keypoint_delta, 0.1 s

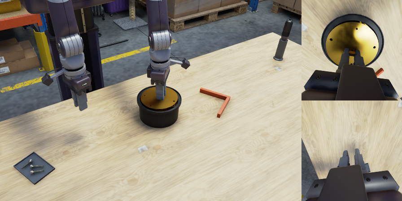R -236 618 767, -1 100 1, 69 1 -72, 19. L 40 653 869, 4 100 -1, 25 -1 97, 17. Base. Camera 1517, 0 62 79, 100 0 0

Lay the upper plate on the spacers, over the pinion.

R500500500 L500500500497500484505500517 B500500500
